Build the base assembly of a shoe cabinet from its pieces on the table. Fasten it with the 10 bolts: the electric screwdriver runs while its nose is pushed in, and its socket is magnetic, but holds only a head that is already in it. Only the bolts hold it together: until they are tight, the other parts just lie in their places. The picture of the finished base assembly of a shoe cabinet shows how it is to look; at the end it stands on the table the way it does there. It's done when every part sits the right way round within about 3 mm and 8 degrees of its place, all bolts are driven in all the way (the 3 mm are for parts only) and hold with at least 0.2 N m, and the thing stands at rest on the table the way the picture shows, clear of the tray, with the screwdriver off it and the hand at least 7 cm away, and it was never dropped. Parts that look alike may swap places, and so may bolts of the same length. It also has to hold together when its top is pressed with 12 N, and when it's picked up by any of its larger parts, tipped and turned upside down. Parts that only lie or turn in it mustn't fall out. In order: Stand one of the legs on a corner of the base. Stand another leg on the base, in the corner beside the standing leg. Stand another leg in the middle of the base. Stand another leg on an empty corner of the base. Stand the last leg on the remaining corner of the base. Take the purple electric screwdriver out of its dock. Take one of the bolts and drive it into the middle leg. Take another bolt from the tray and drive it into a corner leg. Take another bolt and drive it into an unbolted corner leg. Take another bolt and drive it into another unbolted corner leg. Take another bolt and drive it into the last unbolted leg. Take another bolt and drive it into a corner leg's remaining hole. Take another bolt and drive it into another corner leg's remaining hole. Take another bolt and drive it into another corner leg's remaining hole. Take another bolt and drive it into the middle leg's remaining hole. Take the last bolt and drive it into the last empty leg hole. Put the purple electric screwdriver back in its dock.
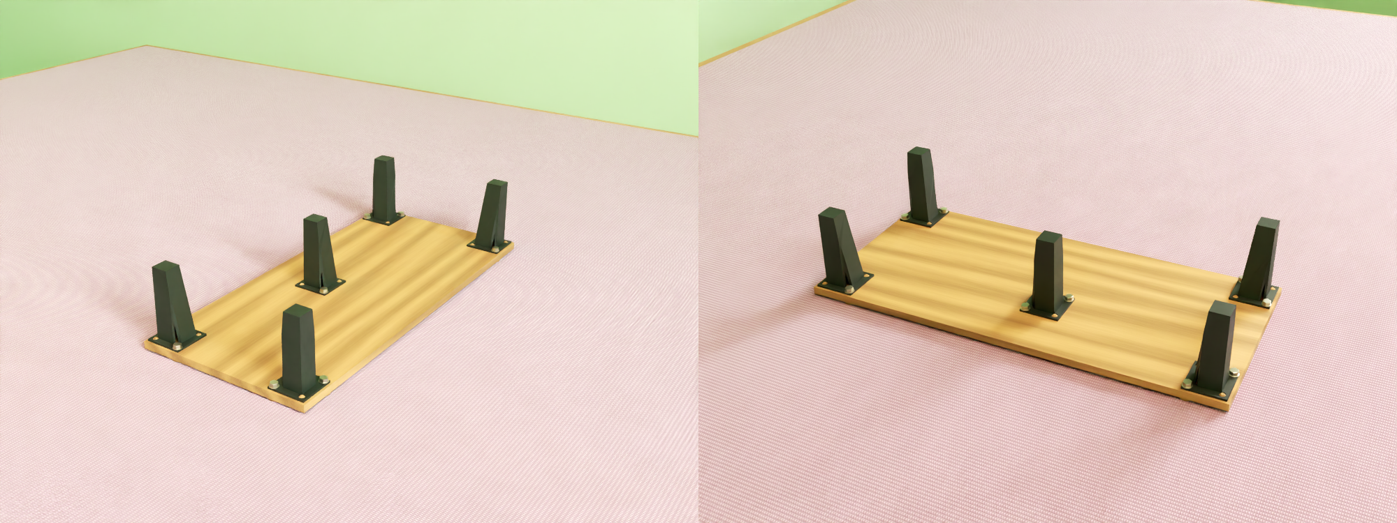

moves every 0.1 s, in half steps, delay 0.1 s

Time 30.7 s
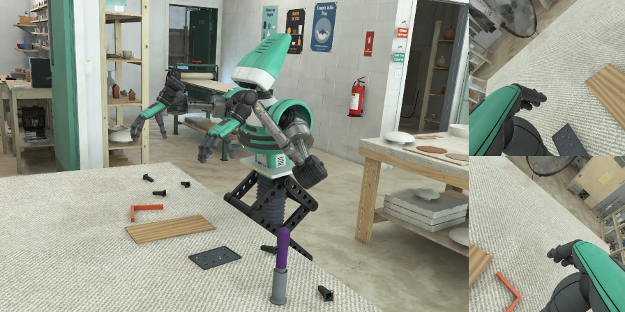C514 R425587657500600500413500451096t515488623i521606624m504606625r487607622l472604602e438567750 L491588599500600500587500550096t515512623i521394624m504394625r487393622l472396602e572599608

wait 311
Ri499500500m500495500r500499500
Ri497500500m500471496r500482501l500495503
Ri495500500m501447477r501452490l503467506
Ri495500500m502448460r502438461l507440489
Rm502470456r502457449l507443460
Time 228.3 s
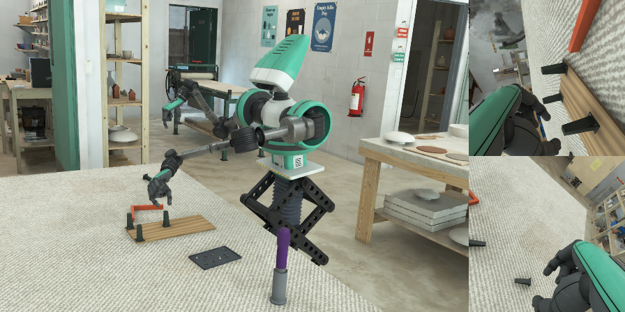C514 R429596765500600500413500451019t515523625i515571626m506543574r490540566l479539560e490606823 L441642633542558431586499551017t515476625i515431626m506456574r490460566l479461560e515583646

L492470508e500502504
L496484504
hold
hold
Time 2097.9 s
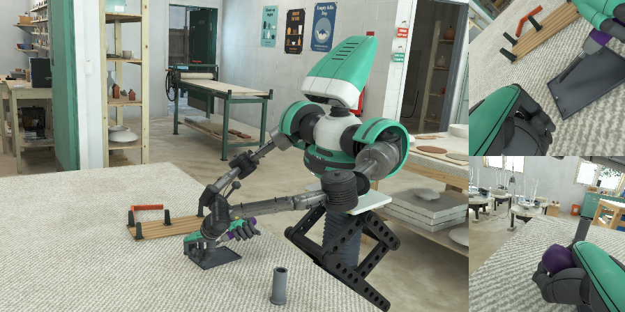C514 R527655586558581496538468413000t535563603i520535571m505536568r491533563l478532560e516619686 L486658546501600499561499421000t521456581i517452624m506457574r490460566l478461560e578588529

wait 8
Rr499512492
hold
hold
hold
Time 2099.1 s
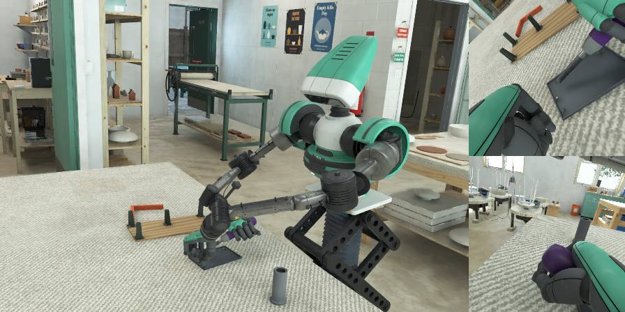C514 R527655586558581496538468413000t535563603i520535571m505536568r491533563l478532560e516619686 L486658546501600499561499421000t521456581i517452624m506456574r490460566l478461560e578588529

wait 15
Ri501510484
hold
hold
hold
hold
hold
hold
hold
Rr499511492
hold
hold
Rm500509489
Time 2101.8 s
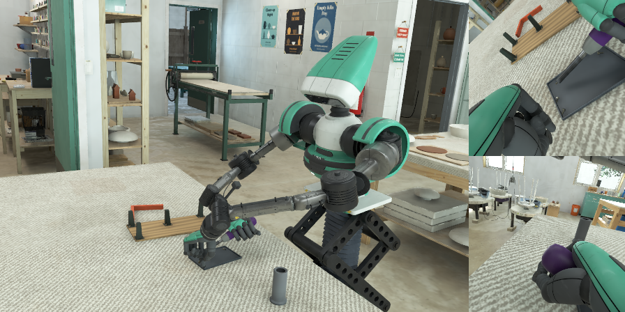C514 R527655586558581496538468413000t535563603i520535571m505536568r491533563l478532560e516619686 L486658546501600499561499421000t521456581i517452624m506457574r490460566l478461560e578588529

Ri502510483
hold
Rm501509489
hold
hold
hold
hold
Rr498511492
hold
hold
Rm502509489
Ri502510484
hold
hold
hold
Rr499511492
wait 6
Rm501509489
hold
Rr499512492
hold
hold
Rl500510488
hold
hold
hold
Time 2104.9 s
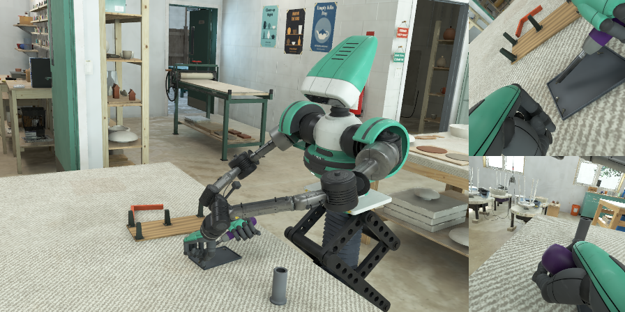C514 R527655586558581496538468413000t535563603i520535571m505536568r491533563l478532559e516619686 L486658546501600499561499421000t521456581i517452624m506456574r490460566l478461560e578588529

hold
hold
hold
Rl500510489
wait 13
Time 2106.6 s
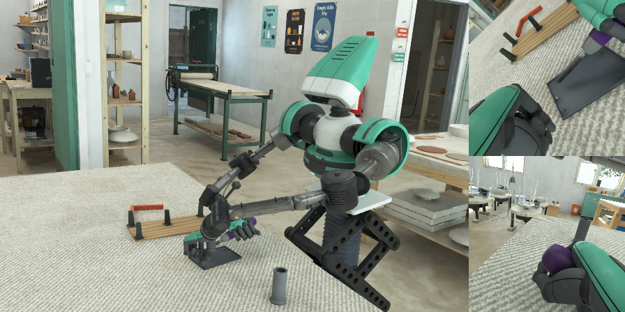C514 R527655586558581496538468413000t535563603i520535571m505536568r491533563l478532559e516619686 L486658546501600499561499421000t521456581i517452624m506457574r490460566l478461560e578588529

Rl500511490
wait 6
Rr499511492
hold
hold
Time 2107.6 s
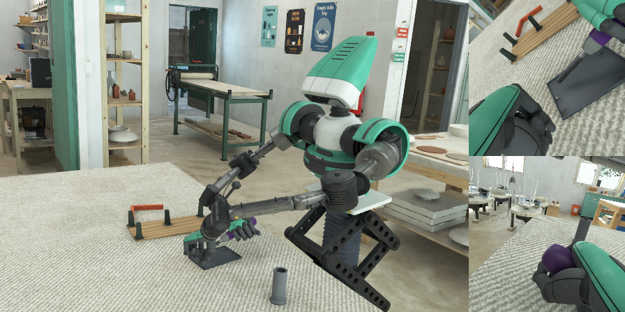C514 R527655586558581496538468413000t535563603i520535571m505536568r491533563l478532560e516619686 L486658546501600499561499421000t521456581i517452624m506457574r490460566l478461560e578588529

Rl499510489
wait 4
R500494502 L500498500500498502500
R494478504 L502496502496492504500
R484460507500504500500 L506492506492482508500
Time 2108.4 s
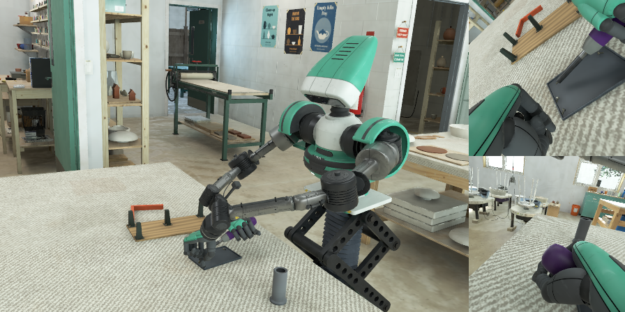C514 R527655586558581496538468413000t535563603i520535571m505536568r491533563l478532560e516619686 L486658546501600499562499421000t521456581i517452624m506457574r490460566l478461560e579588529

R464440501506514492500e480478511 L508486510486470512500
R446428496511524482500 L510482514481460517500
R434420488513532476500 L513482516479456517500
R427418484513534472500l500510489 L513482518481456517500e521458481
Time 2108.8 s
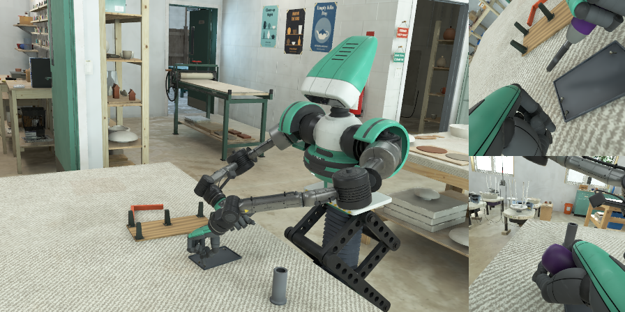C514 R520644586563577493528469409000t535563603i520535571m505536568r491533563l478532560e513615687 L487656547494599489576498435000t521456581i517452624m506457574r490460566l478461560e586583522

R427418482511536470500 L511482520478456513500
R425418480507538468500 L509482520474454513500
R425422480505538468500e488478498 L505478518472452511500
R425424476503538466500 L503478518472450509500
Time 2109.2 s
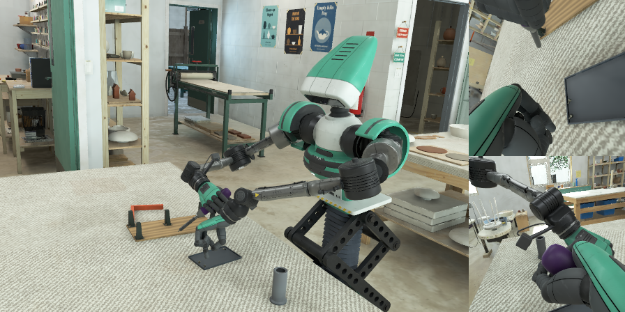C514 R503625582577560478492475404000t535563603i520535571m505536568r491533563l478532560e509609686 L489652551490594468594499466000t521456581i517452624m506457574r490460566l478461560e587577520

R429430470499538466500 L501478516470450507500
R435440466497538466500 L503482518468450503500
R439444462495538468500 L505482516468452501500
R439448460491538468500e498498490 L507482516470454497500
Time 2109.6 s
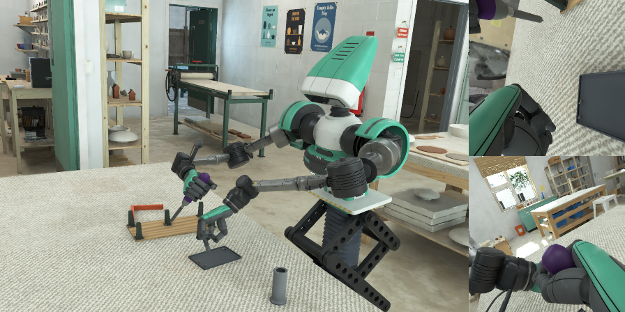C514 R489611574581539457461480410000t535563603i520535571m505536568r491533563l478532560e508608684 L490647553500585448600500500000t521456581i517452624m506456574r490460566l478461560e576578528

R444450454489538468500 L506484512476462497500
R448456450487540468500 L504490508484472497500
R452456444483540471500 L502494504490484496500
R454460441481540473500
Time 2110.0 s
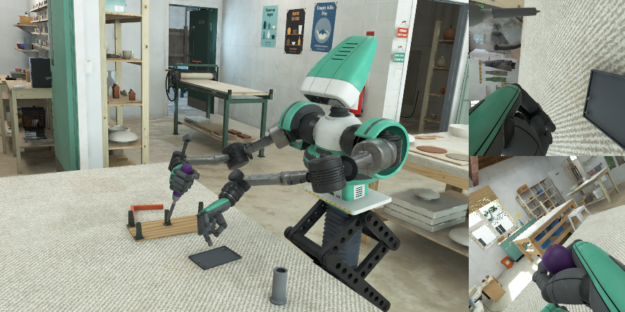C514 R476600564573515433435486426000t535563603i520535571m505536568r491533563l478532560e508609679 L491644555514577438597501524000t521456581i517452624m506457574r490460566l478461560e568579537

R458462445481538475500 L502498500
R464470449481536477500 L502500498500500500500
R475480459483528485500
R487490470490518490500
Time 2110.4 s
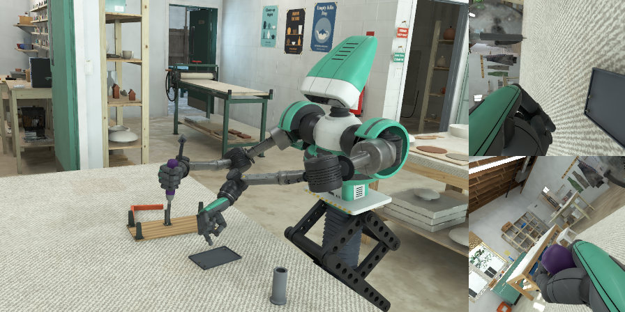C514 R466592553555492417416491446000t535563603i520535571m505536568r491533563l478532560e511613671 L491644555516576437597501525000t521456581i517452624m506456574r490460566l478461560e568579537

R495494484496510496500
R500498494
R502500498500502502500
hold
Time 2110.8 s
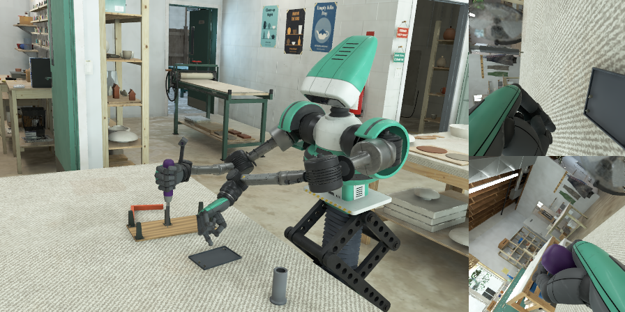C514 R465591550549488414413492451000t535563603i520535571m505536568r491533563l478532560e512613670 L491644555516576437597501525000t521456581i517452624m506457574r490460566l478461560e568579537

Rr498511492
R502498500502500500500
hold
hold
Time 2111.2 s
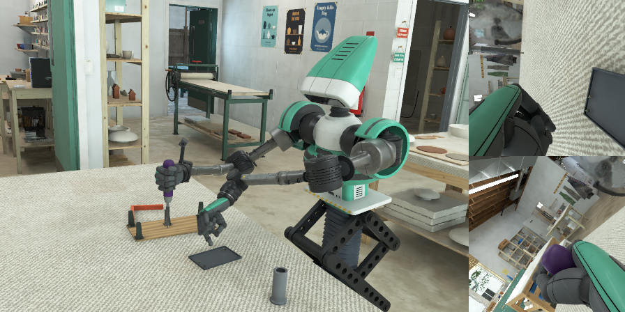C514 R465591549549488414413492452000t535563603i520535571m505536568r490533563l478532560e512614670 L491644555516576437597501525000t521456581i517452624m506457574r490460566l478461560e568579537

hold
B501495500
B504485500
Rr499511492 B507470500
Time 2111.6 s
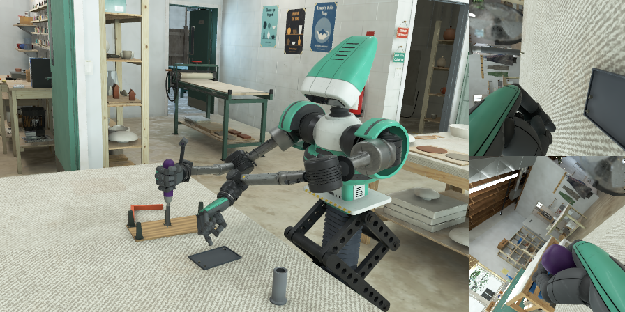C514 R464591550549488414413492452000t535563603i520535571m505536568r490533563l478532560e510614671 L490644556515576437597501525000t521456581i517452624m506457574r490460566l478461560e566579539

B510457500
B512447500
B514442500
L500498502 B515439501
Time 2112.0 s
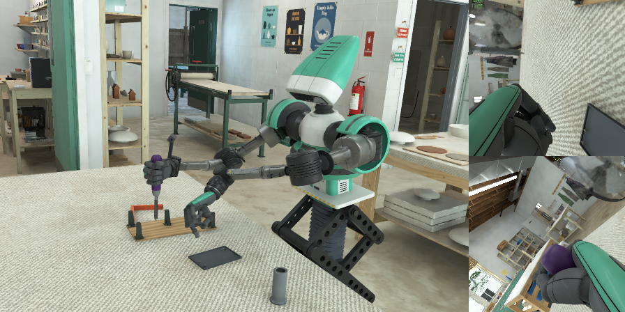C514 R449591567549488414413492452000t535563603i520535571m505536568r491533563l478532560e496614687 L475644573516576437597501525000t521456581i517452624m506457574r490460566l478461560e552579555

B514441501
B513446501
B511454500
B508465500
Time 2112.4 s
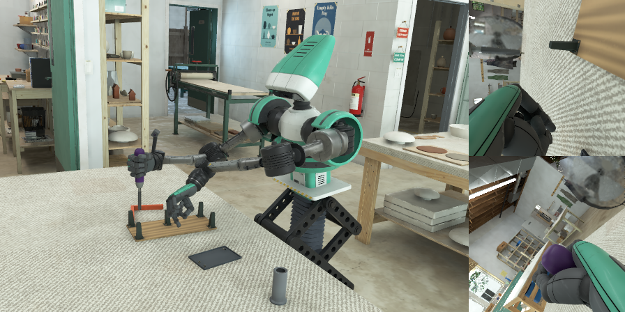C514 R434591583549488414413492452000t535563603i520535571m505536568r491533563l478532560e484614700 L461644588516576437597500525000t521456581i517452624m506457574r490460566l478461560e540579568

R506496496 B504480500
hold
Rl501510489
hold
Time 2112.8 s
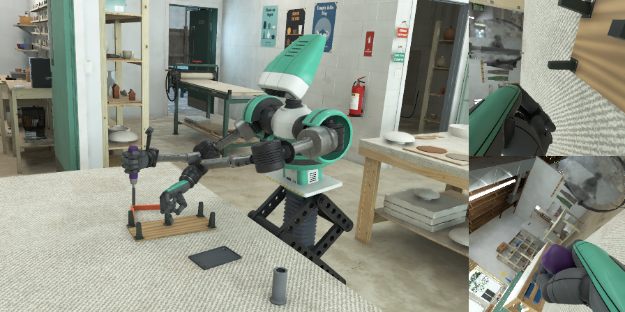C514 R430591588549488414413492452000t535563603i520535571m505536568r491533563l478532560e477613708 L456644594516576437597500525000t521456581i517452624m506457574r490460566l478461560e533579576

Rr499512492
hold
hold
hold
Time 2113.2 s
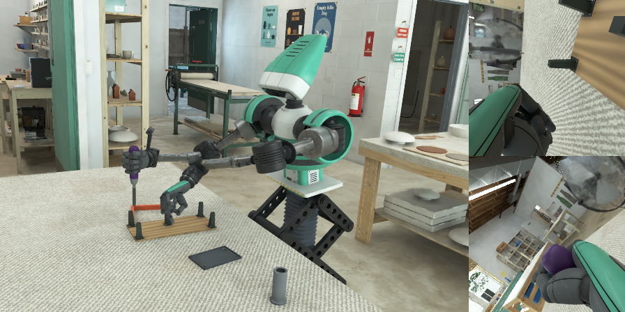C514 R430591588549488414413492452000t535563603i520535571m505536568r491533563l478532560e477613708 L456644594516576437597500525000t521456581i517452624m506457574r490460566l478461560e533579575

Rl500510489
hold
hold
hold
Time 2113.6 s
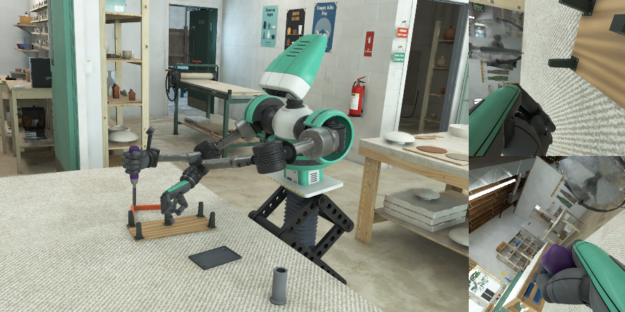C514 R430591588549488414413492452000t535563603i520535571m505536568r491533563l478532560e477614708 L456644593516576437597501525000t521456581i517452624m506456574r490460566l478461560e533579575

hold
hold
hold
Rl499510489
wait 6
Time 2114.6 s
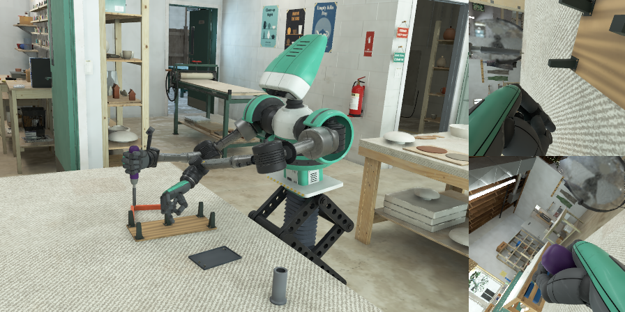C514 R430591588549488414413492452000t535563603i520535571m505536568r491533563l478532560e477614708 L456644593516576437597501525000t521456581i517452624m506457574r490460566l478461560e533579575

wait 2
R502504500
R502514498
R506530496l500510489
R508544494
R506542494
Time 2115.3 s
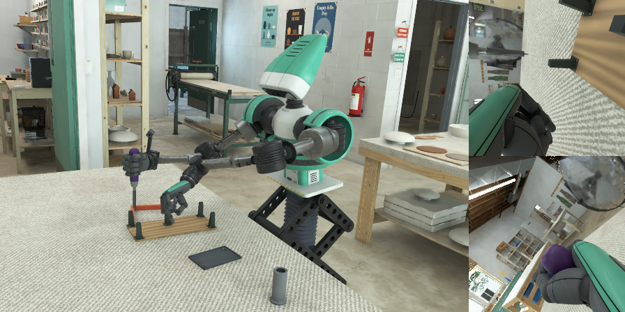C514 R431594587549488414413492452000t535563603i520535571m505536568r491533563l478532560e479615707 L456644593516576437597501525000t521456581i517452624m506457574r490460566l478461560e533579575

R506530494
R502512498
R502506500
hold
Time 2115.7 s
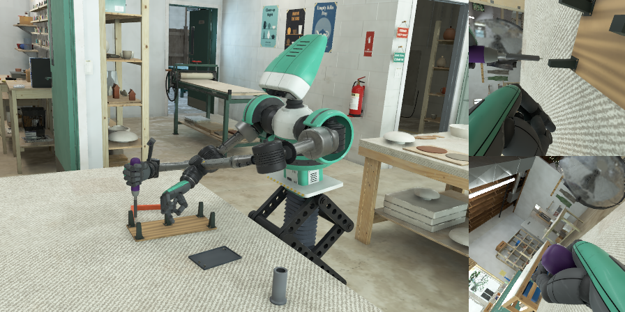C514 R431601586549488414413492452000t535563603i520535571m505536568r491533563l478532560e482618704 L456644593516576437597501525000t521456581i517452624m506457574r490460566l478461560e533579575

hold
hold
hold
hold
hold
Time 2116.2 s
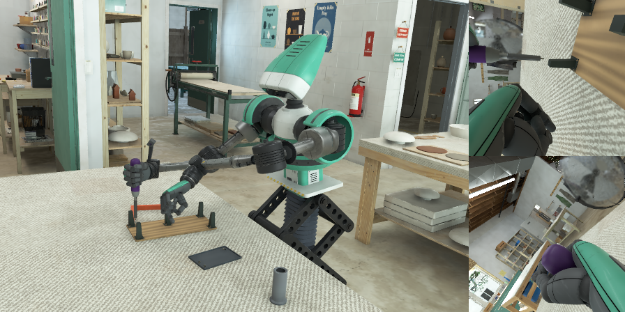C514 R431602586549488414413492452000t535563603i520535571m505536568r491533563l478532560e482619704 L456644593516576437597501525000t521456581i517452624m506457574r490460566l478461560e533579575

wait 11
Ri501510483
Rl501511489
hold
hold
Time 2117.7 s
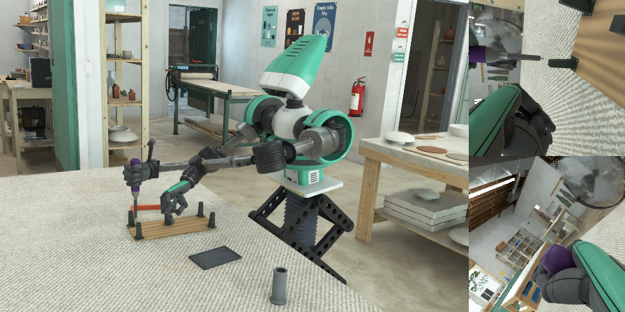C514 R431601586549488414413492452000t535563603i519535571m505536568r491533563l479532560e482618704 L456644593516576437597501525000t521456581i517452624m506457574r490460566l478461560e533579575

hold
Rr499511492l500510489
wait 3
Rm500509489l499510489
Ri502510484
hold
Rm501509489
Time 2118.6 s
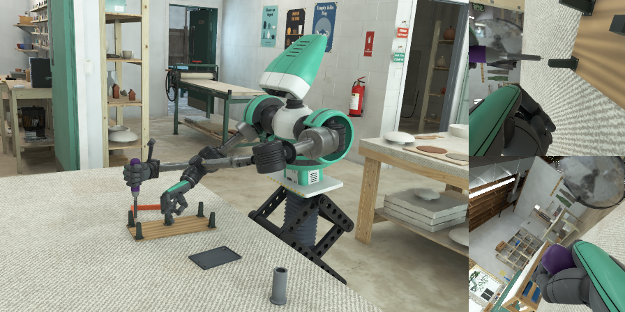C514 R431601586549488414413492452000t535563603i519535571m505536568r491533563l478532560e482618704 L456644593516576437597501525000t521456581i517452624m506457574r490460566l478461560e533579575

hold
hold
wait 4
Rm502509489
hold
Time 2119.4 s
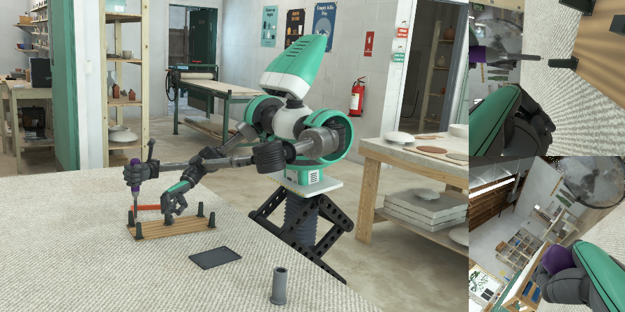C514 R431601586549488414413492452000t535563603i520535571m505536568r491533563l478532560e482618704 L456644593516576437597501525000t521456581i517452624m506457574r490460566l478461560e533579575

hold
hold
hold
hold
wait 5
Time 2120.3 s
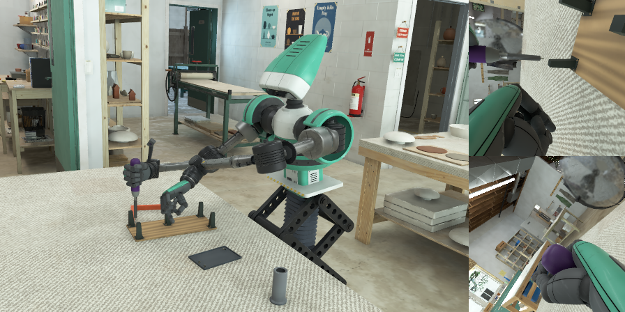C514 R431601586549488414413492452000t535563603i520535571m506536568r491533563l478532560e482618704 L456644593516576437597501525000t521456581i517452624m506457574r490460566l478461560e533579575

hold
hold
Rm501509489
hold
Rl500511489
hold
hold
hold
Rr498511492
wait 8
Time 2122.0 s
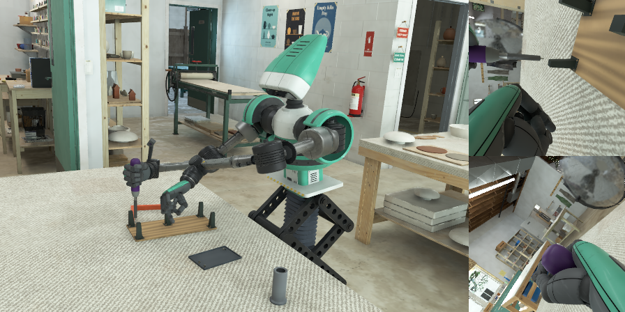C514 R431601586549488414413492452000t535563603i520535571m505536568r490533563l478532560e482618704 L456644593516576437597501525000t521456581i517452624m506457574r490460566l478461560e533579575

hold
Rl500510489
Rr499512493
hold
hold
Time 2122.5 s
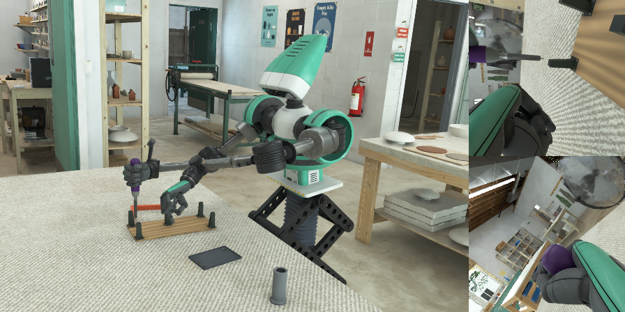C514 R431601586549488414413492452000t535563603i520535571m505536568r491533563l478532560e482618704 L456644593516576437597501525000t521456581i517452624m506456574r490460566l478461560e533579575

hold
R498504506
R492514512r499511492
R492530512
R496540508i502510484
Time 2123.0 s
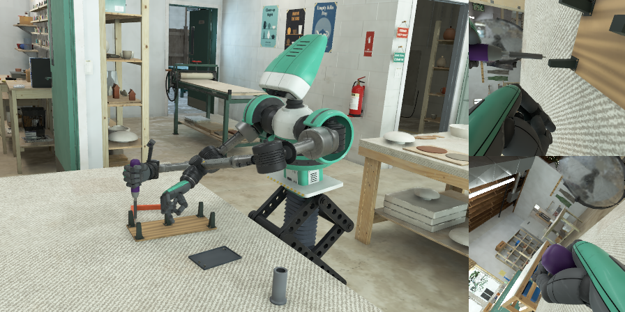C514 R431603587549488414413492452000t535563603i520535571m505536568r491533563l478532560e482619705 L456644593516576437597501525000t521456581i517452624m506457574r490460566l478461560e533579575

R500548504
R502546502
R504538500
R506528498
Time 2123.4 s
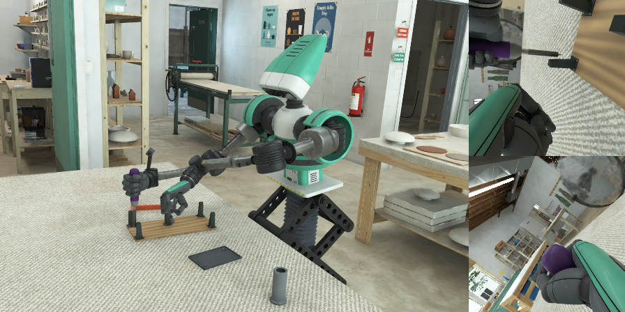C514 R430612588549488414413492452000t535563603i520535571m505536568r491533563l478532560e486622703 L456644593516576437597500525000t521456581i517452624m506457574r490460566l478461560e533579575

R504514498
hold
R500498500
hold
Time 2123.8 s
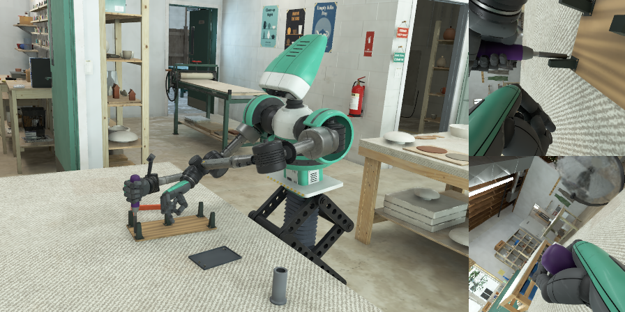C514 R431617588549488414413492452000t535563603i520535571m505536568r491533563l478532560e487623701 L456644593516576437597501525000t521456581i517452624m506457574r490460566l478461560e533579575

hold
Rl499510489
hold
hold
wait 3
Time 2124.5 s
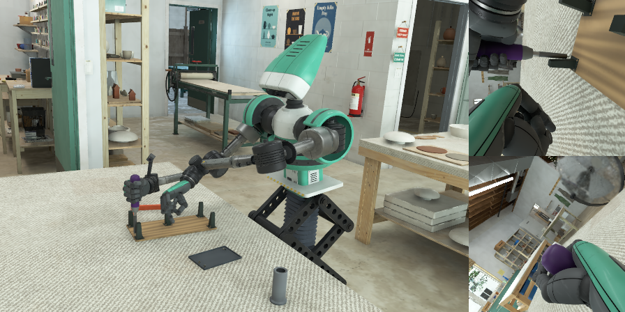C514 R431617588549488414413492452000t535563603i520535571m505536568r491533563l478532560e487623701 L456644593516576437597501525000t521456581i517452624m506457574r490460566l478461560e533579575

hold
hold
hold
Rl500510489
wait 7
Rr499511492l500511489
hold
hold
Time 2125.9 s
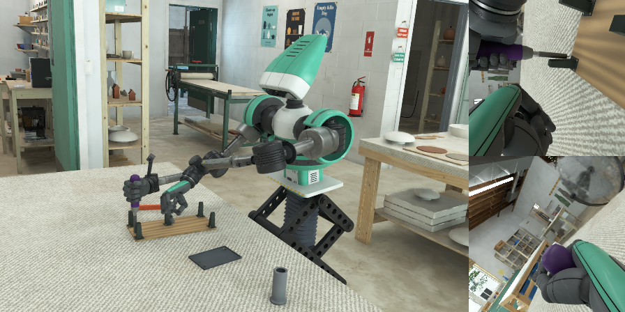C514 R431617588549488414413492452000t535563603i520535571m505536568r491533563l478532560e487623701 L456644593516576437597501525000t521456581i517452624m506457574r490460566l478461560e533579575

hold
hold
hold
hold
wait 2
